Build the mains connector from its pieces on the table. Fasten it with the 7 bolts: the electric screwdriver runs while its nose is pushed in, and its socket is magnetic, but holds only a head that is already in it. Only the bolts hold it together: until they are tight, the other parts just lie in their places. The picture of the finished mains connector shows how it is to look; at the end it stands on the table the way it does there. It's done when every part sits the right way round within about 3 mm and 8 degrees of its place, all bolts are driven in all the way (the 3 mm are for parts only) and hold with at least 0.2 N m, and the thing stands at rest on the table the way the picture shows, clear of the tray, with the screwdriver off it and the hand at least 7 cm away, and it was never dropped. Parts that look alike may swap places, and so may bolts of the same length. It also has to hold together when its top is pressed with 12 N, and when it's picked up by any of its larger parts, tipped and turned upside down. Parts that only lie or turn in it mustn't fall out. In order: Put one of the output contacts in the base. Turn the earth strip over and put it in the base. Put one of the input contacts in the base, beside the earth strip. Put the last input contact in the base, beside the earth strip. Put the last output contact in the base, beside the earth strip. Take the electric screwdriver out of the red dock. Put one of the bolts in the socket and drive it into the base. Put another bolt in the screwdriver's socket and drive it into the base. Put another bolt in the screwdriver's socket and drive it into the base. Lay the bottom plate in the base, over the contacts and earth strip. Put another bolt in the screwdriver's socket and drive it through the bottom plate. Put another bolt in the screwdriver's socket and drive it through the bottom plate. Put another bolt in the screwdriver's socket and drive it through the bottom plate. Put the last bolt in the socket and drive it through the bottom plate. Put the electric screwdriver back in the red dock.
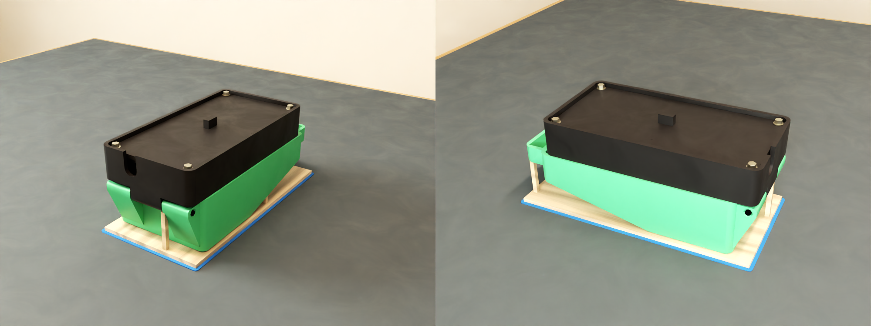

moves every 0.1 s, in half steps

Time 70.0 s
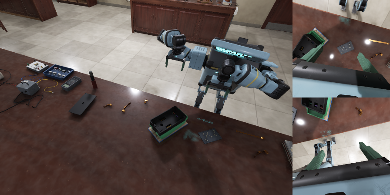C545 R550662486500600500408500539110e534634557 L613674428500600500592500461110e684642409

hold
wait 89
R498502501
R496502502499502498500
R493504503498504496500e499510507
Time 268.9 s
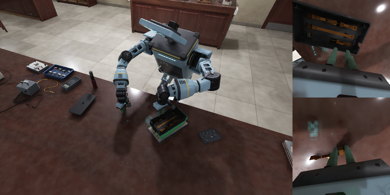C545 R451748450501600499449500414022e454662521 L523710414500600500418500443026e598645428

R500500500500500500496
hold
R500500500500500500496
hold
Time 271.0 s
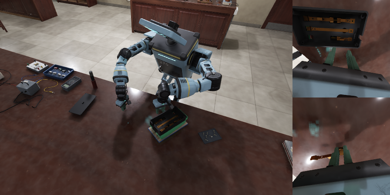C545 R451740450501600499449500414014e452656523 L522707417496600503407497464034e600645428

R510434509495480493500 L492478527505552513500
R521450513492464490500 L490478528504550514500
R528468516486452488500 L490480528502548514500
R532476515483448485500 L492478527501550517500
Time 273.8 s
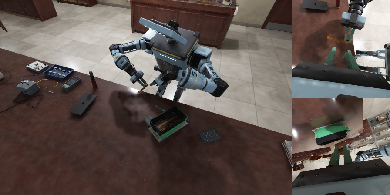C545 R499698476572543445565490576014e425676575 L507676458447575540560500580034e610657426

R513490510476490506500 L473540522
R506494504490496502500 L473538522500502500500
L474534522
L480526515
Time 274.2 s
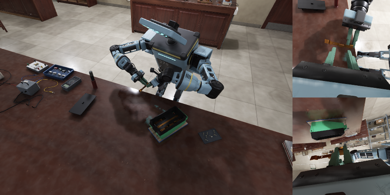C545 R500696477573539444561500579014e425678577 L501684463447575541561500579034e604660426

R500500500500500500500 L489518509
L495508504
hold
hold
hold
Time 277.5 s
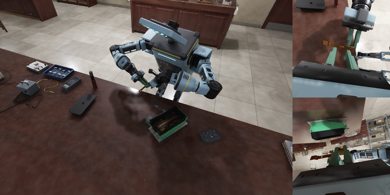C545 R500696477573539444561500579014e425678577 L500687465447575541561500579030e603661426

L492510506
L489514509498498501500
L487516510
L487516510
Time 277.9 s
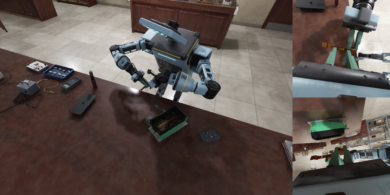C545 R500696477573539444561500579014e425678576 L497690467447575540561501580030e601661426

L490514506
L493508505
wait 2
L500500500
hold
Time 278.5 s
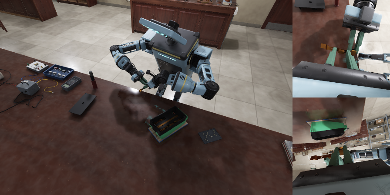C545 R500696477573539444561500579014e425678576 L496692468446575540560501580030e599662427

L500500500498500501470
hold
L500500500500500500500
hold
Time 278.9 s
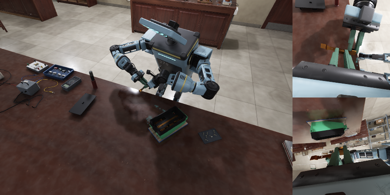C545 R500696477573539444561499579014e425678576 L496692468446575539560502580017e599662427

hold
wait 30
R500500500500500500516
hold
hold
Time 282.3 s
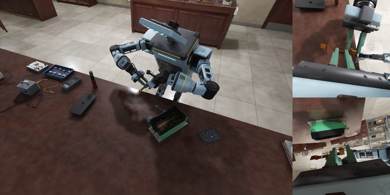C545 R500696477573539444561499579030e425678576 L496692467446575539560502580017e599662427

hold
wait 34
R497498503 L503494497
R492494506 L510488494
R484490513 L518484486503496497500
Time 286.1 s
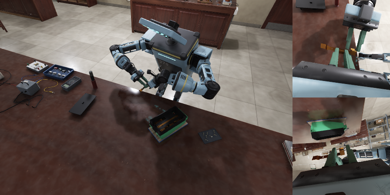C545 R499695478573539444561499579030e425678577 L497690467446575539560501580017e600662426

R474486520 L524484479507488491500
R467482525 L527492476511476480500
R462482529 L529504475516464472500
R467484525 L530512472517458469500
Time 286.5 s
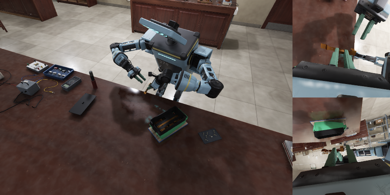C545 R492692484573539443561500579030e424677585 L503689461451579536541485590017e604659426

R477488518 L530516474517456469500
R489494509 L528516473519454468500e513480501
L528518473519450468500
L530518472517448467500
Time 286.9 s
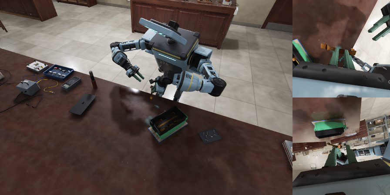C545 R490691486573539444561500579030e424676589 L509692456458585532506468595017e607655426

L531518472515448468500
L531516472514448470500
L530518474513448473500
L530516472510448472500
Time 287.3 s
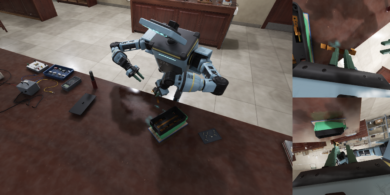C545 R490691486573539444561500579030e424676589 L516697449467591525457462582017e610653427

L531516472510446472500e510482502
L531516472509444475500
L530514474505446476500
L530516472505446476500
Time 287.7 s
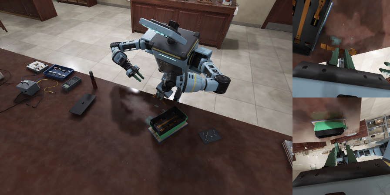C545 R490691486573539444561500579030e424676589 L522700444475595519425469558017e612650427

L529516471505444476500
L529514471503442477500
L528514473500444478500e505486502
L530514472499444481500
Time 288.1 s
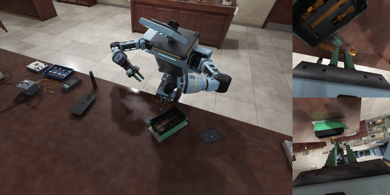C545 R490690486573539444561500579030e424676589 L529703437486598512402484515017e614648428

L530514472499442481500
L533516469499440481500
L533512469497440482500e505488502
Re497500499 L531516472495442483500
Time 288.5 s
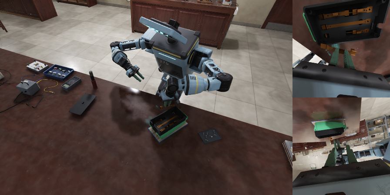C545 R490690485573539444561500579030e424675589 L536706430495600505404497471017e615646428

L528518473492446486500e503494503
R501502502500500500500e497506499 L524530479495458489500
R500492500 L515528485495472493500
L510544492498484494500
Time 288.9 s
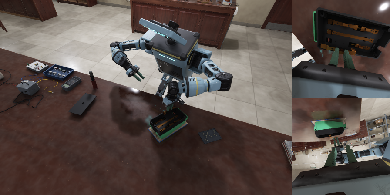C545 R490690486573539444561500579030e423676589 L541713426502600501416502445017e616646428

L504550498499494498500
L500540500
L500528500
L500516500
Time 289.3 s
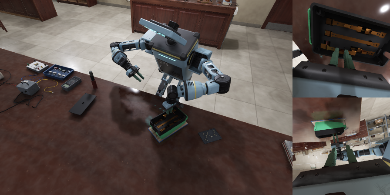C545 R490690486573538444561500579030e424676589 L541721426502600501417502444017e615650428

hold
hold
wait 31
L500504500
L500510500
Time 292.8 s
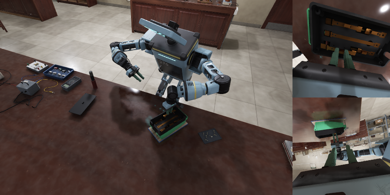C545 R490690486573538444561500579030e424676589 L541721426502600501417502444017e615650427

L500512500
L500510500
L500510500
L500512500
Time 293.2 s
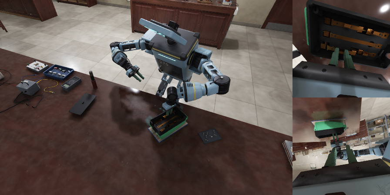C545 R490690486573538444561500579030e424676589 L541724426502600501417502444017e614651427

L500512500
L500512500
L500512500
L500512500
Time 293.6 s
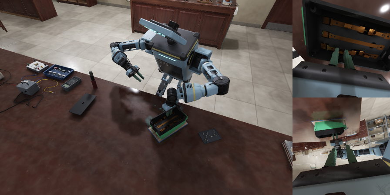C545 R490690486573538444561500579030e424676589 L541727426502600501417502444017e614652427

L500510500
L500510500
L500508500
hold
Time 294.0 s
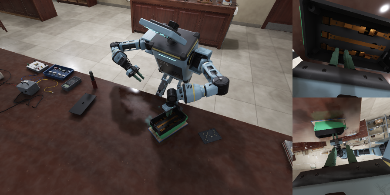C545 R490690486573538444561500579030e424676589 L541728426502600501417502444017e614653427

hold
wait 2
L500508500501500502500
L502506499501498502500
L502504499
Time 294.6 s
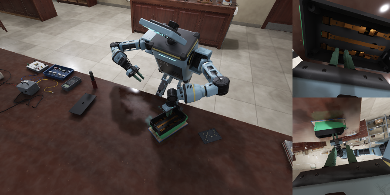C545 R490691486573538444561500579030e424676589 L541728425501600501417501444017e614653427

L504504498500504500500
L504504498499506498500
R500500500 L504504498499502498500
L502504499500496500500
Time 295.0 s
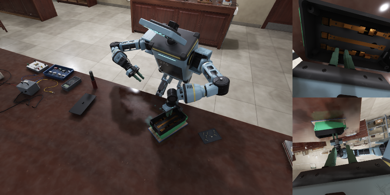C545 R490690486573538444561500579030e424676589 L541728425501600501416501445017e615653427

L501504502500494500500
L500504500
L501504497499504498500
L500504496500506500500
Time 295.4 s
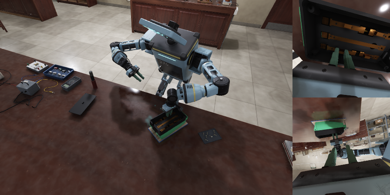C545 R490690486573538444561500579030e424676589 L541728425501600501417501445017e615653427

L499504498500502500500
L497504499500496500500
L498504501500494500500
L497504499
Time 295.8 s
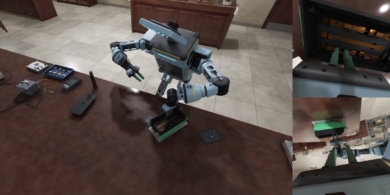C545 R490690486573538444561500579030e424676589 L541728425501600501417501444017e614653427

L498504496500504500500
L500502496500506500500
L501500497
L501500497498498501500
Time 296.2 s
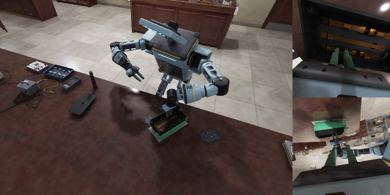C545 R490690486573538444561500579030e424676589 L541728425501600501416502445017e614654427

L500500500498494501500
hold
L500502500500502500500
L501502497
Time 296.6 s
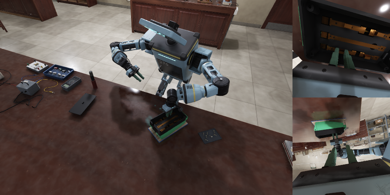C545 R490690486573538444561500579030e424676589 L541728425501600501417501444017e614654427

L501504497
hold
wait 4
L501504497499500498515
L500502500499500498509
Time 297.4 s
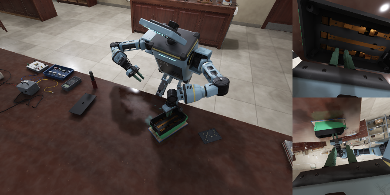C545 R490690486573538444561500579030e424676589 L541728425501600501417501444017e614654427

L500502500
hold
hold
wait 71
R500500500500500500526
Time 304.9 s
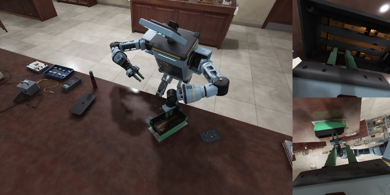C545 R490691486573538444561500579030e424676589 L541729425502600501417502444026e614654427

R491500504500500504500 L500496500
R473502509500498511500 L500492500
R447502518501496519500 L502480499
R419502525502496530500 L502464499
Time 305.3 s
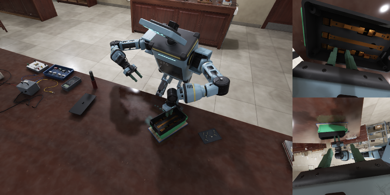C545 R481691488569546445559506580056e423674592 L541726425502600501417502444026e615653427

R405504531502494536500 L502446499
R399504534504492540500 L503430501e509466505
R398504532505490539500 L501434502
R403506532505490537500 L498454501
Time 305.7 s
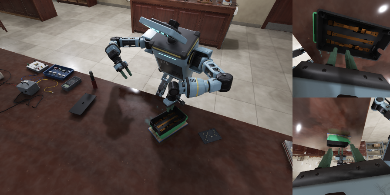C545 R462691495558564449552519583056e424667599 L541713425501600500417501444026e617647428

R403512532507490536500 L500482500
R399504534507488538500 L499490498
R397502533509486537500 L500498500
R394502531509486537500
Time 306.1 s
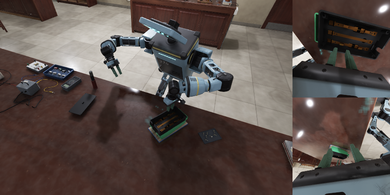C545 R438692503540582459536527589056e424664601 L541710425502600501417502444026e617646428

R395504533509486537500
R395504535511486537500
R394502538513484536500
R394502538515484537500
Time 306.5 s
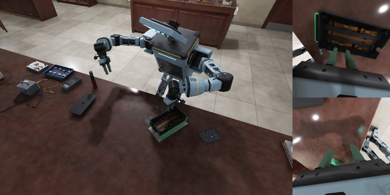C545 R415693512521593470518527595056e424662600 L541710425502600501417502444026e617646428

R397502534515484535500e497484488
R400504531516484532500
R398502532516482532500
R396500531518482532500
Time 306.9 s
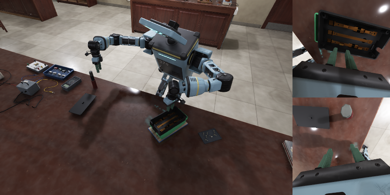C545 R392693520501598483500517598056e423659597 L541710425502600501417502444026e617647428

R397502533519482531500
R400500531519482531500
R418498526517486525500
R441500518512490519500
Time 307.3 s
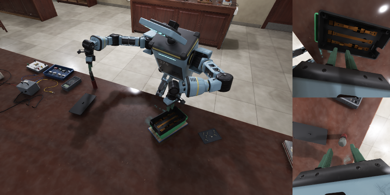C545 R373693526484599495487503599056e423658593 L541710425502600501417502444026e617647428

R465500510507494512500
hold
hold
hold
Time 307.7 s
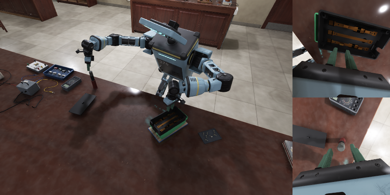C545 R370693527480598497485500599056e423657592 L541710425502600501417502444026e617647428

hold
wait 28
R500504500500498500500
R499512498500494500500
R500524496500488500500
